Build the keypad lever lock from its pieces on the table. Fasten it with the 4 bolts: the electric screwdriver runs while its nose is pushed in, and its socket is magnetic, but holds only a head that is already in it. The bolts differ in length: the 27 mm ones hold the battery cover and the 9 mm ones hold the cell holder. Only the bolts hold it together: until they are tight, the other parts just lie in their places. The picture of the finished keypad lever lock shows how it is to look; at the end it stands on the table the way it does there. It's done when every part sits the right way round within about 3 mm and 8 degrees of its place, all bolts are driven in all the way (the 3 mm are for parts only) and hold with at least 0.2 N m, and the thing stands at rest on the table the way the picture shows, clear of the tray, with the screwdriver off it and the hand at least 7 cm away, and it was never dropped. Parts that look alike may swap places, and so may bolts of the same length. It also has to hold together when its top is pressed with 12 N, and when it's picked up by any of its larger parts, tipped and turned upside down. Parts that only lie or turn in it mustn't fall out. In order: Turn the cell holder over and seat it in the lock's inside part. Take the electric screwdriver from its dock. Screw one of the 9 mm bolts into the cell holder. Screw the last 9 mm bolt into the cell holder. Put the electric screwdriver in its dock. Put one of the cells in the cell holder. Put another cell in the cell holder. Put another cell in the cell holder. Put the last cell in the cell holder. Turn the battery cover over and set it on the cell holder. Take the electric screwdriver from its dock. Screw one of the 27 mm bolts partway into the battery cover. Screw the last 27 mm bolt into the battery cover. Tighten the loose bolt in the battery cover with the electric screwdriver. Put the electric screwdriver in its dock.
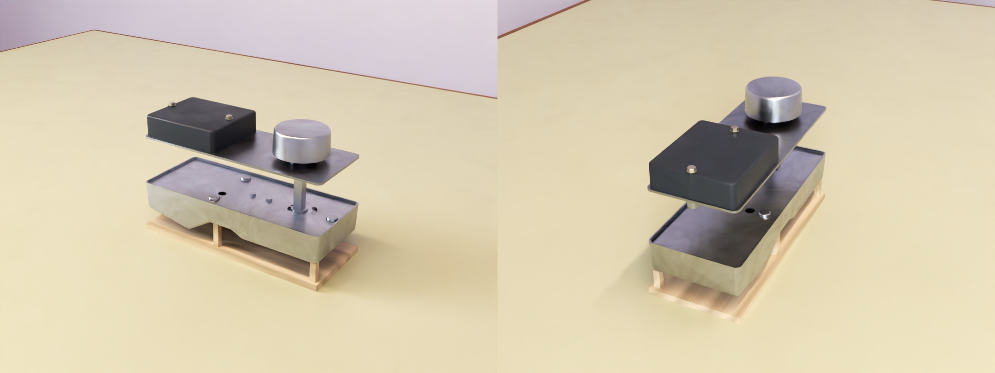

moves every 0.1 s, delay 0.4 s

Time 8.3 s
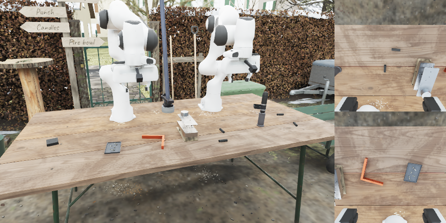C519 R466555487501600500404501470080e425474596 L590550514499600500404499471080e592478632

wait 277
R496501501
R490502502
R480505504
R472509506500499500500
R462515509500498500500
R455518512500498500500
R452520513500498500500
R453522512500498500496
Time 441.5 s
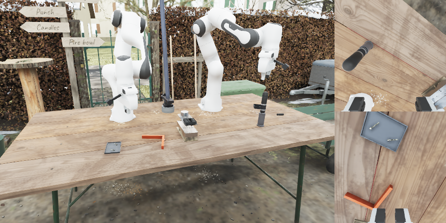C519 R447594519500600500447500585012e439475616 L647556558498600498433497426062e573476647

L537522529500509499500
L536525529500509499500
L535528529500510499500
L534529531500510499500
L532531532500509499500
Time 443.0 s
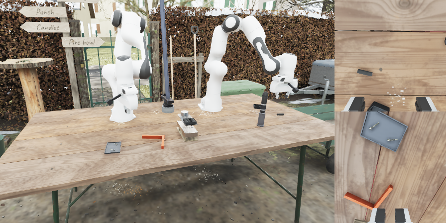C519 R447594519500600500447500585012e439475616 L701601607498600499404498474062e623479655

L507532522500506499500
L504524516499504500500e519516517
L503514509e512511514
L502507504500501499500
hold
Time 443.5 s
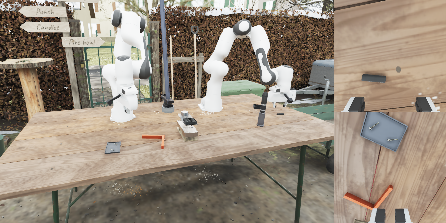C519 R447594519500600500447500585012e439475616 L707623622499600500401499490062e642490666

L500500500500500500500
hold
hold
hold
hold
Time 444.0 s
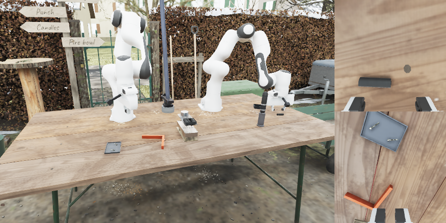C519 R447594519500600500447500585012e439475616 L708628626499600500400499493062e645493670

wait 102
L501500500500500500464
L502502501500501500500
L504504502
L507507503500502500500
L510508503500503500500
L510508503500503500500
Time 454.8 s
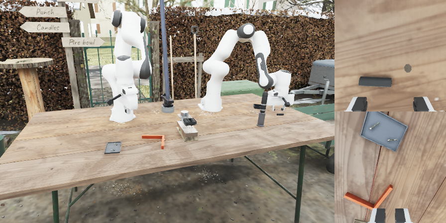C519 R447594519500600500447500585012e439475616 L708628626499600500400499493042e645493670

L509507503500503500500
L506505503e506507506
L504504502
L502502501e503504507
L501503500
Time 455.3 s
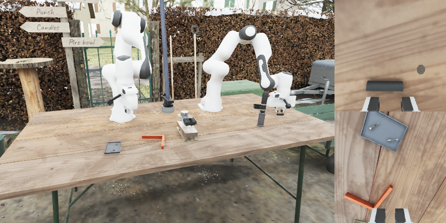C519 R447594519500600500447500585012e439475616 L713632627499600500400499498026e649497672

L500503501
L500503499
hold
L500502499
L500502499
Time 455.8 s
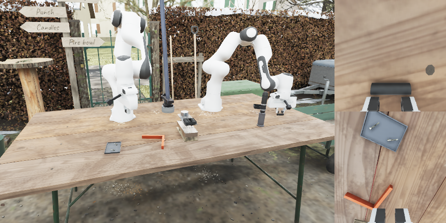C519 R447594519500600500447500585012e439475616 L714634628499600500400499499026e651499674

L500502497500501500500
L500502495
L500502494500500500500
L500502493
L500503493
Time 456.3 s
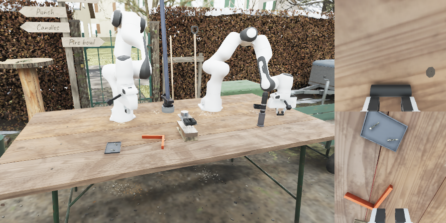C519 R447594519500600500447500585012e439475616 L714634627499600500400499499026e651500674

L500503493
L500503493
L499503492
L499502492
L498502493
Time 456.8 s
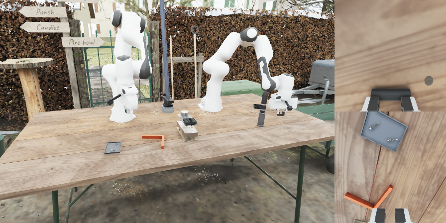C519 R447594519500600500447500585012e439475616 L714634624499600500400499499026e652500673

L498502494
L499502495
L499502496
L500501498
L500500499
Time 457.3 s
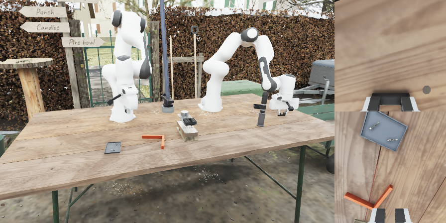C519 R447594519500600500447500585012e439475616 L714634620499600500400499499026e653501672

L500499500
L500497500
L501496501
L500496501500500500536
L500498503
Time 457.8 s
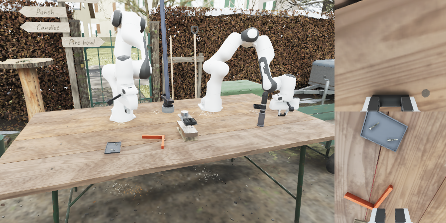C519 R447594519500600500447500585012e439475616 L714634619499600500400499499026e653501671

L500499506
L500500510
L500499512
L500499512
L500499511
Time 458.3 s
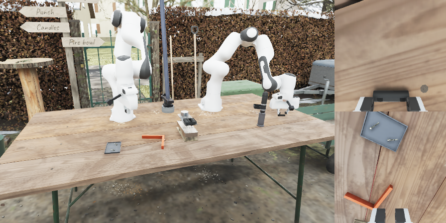C519 R447594519500600500447500585012e439475616 L714633620499600500400499499054e652500672

L500499508
L500499505
hold
hold
hold
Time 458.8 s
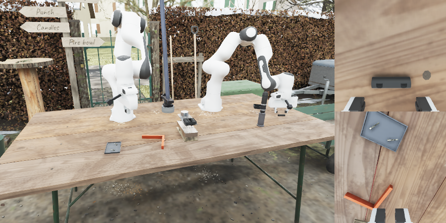C519 R447594519500600500447500585012e439475616 L714632626499600500400499499062e651499675

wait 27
L500500500500500500464
L500500499
L500500497
L499501493
L499502489
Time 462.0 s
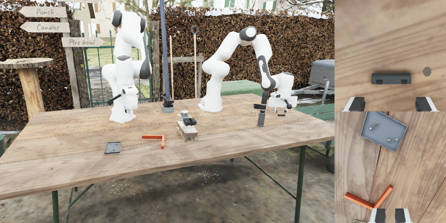C519 R447594519500600500447500585012e439475616 L714632626499600500400499499058e650499675

L500502488
L501502488
L500501491
L499501494
L500501497
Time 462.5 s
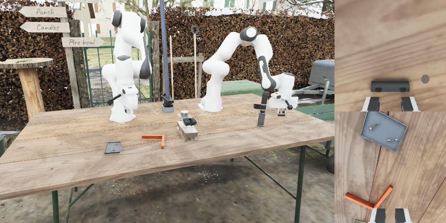C519 R447594519500600500447500585012e439475616 L714633623499600500400499499026e651499674

L500502498
L500503500
hold
L500502500
L500502500
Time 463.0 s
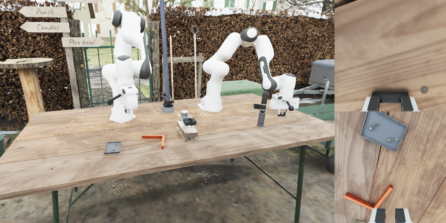C519 R447594519500600500447500585012e439475616 L714633619499600500400499499026e653500672

L500502501
L500502503
L500503505
L500503506e500499498
L500503506
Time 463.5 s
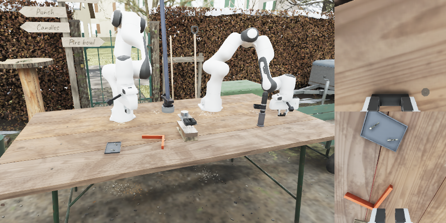C519 R447594519500600500447500585012e439475616 L714634619499600500400499499026e653501672

L499503506
L499503508500499500500
L499503508
L500503508
L500503507
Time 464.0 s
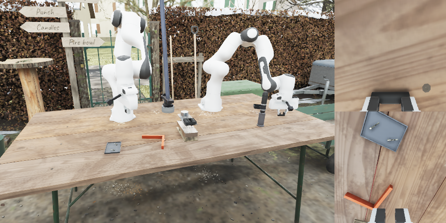C519 R447594519500600500447500585012e439475616 L714634622499600500400499499026e652500672

L500503506
L500502506
L500502505
L499501502
L500500501
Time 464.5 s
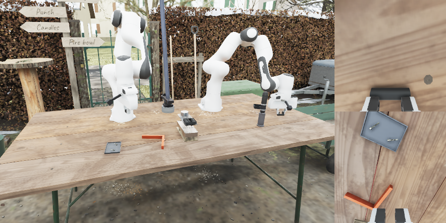C519 R447594519500600500447500585012e439475616 L714634625499600500400499499026e652500674

L500498500
L500497500
L500496499500500500536
L500497500
L500498501
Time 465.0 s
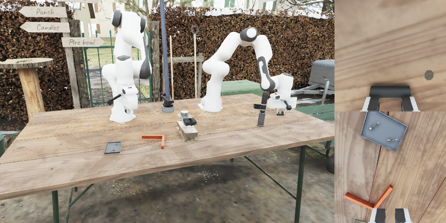C519 R447594519500600500447500585012e439475616 L714634627499600500400499498026e651500674

L500499503
L500499505
L500499507
L500499507500501500500
L500499505
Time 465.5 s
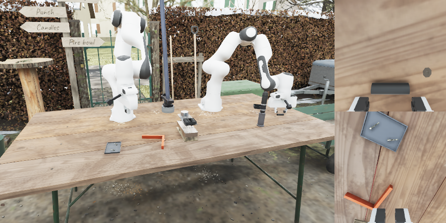C519 R447594519500600500447500585012e439475616 L714633627499600500400499498059e651499674

L500499503
L500500502
hold
hold
hold
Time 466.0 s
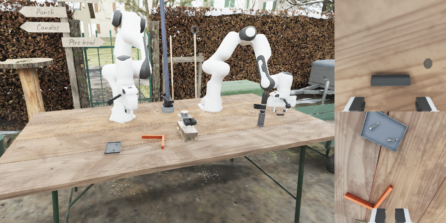C519 R447594519500600500447500585012e439475616 L714632630499600500400499499062e650498676

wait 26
L500500499
L500501496
L500502493
L500504492
L500504491
L500504491
L500503493
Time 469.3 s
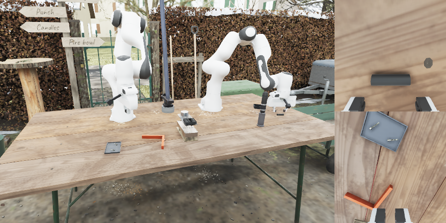C519 R447594519500600500447500585012e439475616 L714632629499600500400499499062e650498676

L499503497500499500500
hold
L500501500
hold
L500500500500500500497
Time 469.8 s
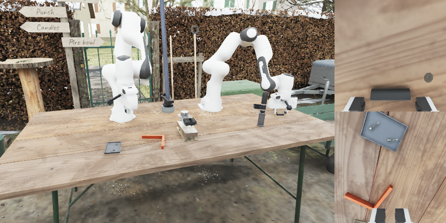C519 R447594519500600500447500585012e439475616 L714634625499600500400499499062e652500674

hold
hold
L500500500500500500497
hold
L500500500500500500497
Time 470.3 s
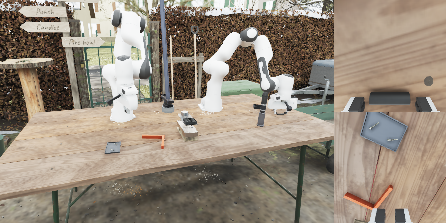C519 R447594519500600500447500585012e439475616 L714635625499600500400499498061e652500674

hold
L500500500500500500497
hold
L500500500500500500497
hold
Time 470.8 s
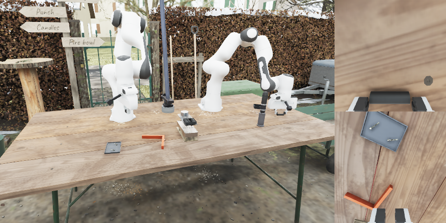C519 R447594519500600500447500585012e439475616 L714635625499600500400499498053e652500674

hold
hold
hold
hold
hold
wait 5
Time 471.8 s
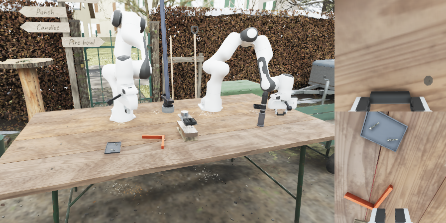C519 R447594519500600500447500585012e439475616 L714635625499600500400499498049e652500674

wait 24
L500497500500501500500
L499492499500502500500
L498482493500505500500
L497473487500509500500e485484495
L496464481500514500497
L492460477500519500500
L502510506500496500500
hold
L500523513500492502497
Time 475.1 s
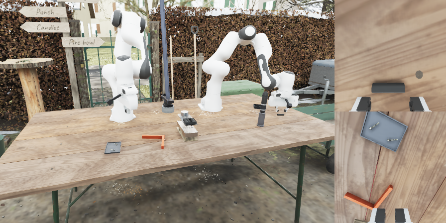C519 R447594519500600500447500585012e439475616 L713628622499600500400499506047e648496673

R500501500
L499501502500499500497
R500500500 L500501500
L500500499500500500497
hold
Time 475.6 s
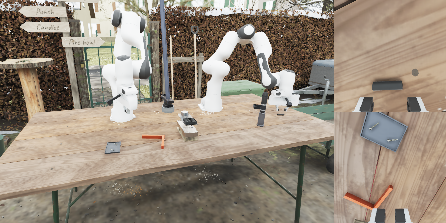C519 R447594519500600500447500585012e439475616 L713626621499600500400499509041e647495674

L500500500500500500497
hold
L500501500500500500497
hold
L500500500500500500497
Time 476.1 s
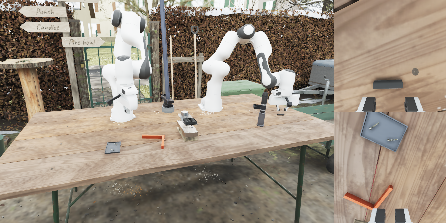C519 R447594519500600500447500585012e439475616 L713626621499600500400499508032e647495674

hold
L500500500500500500497
hold
L500500500500500500497
hold
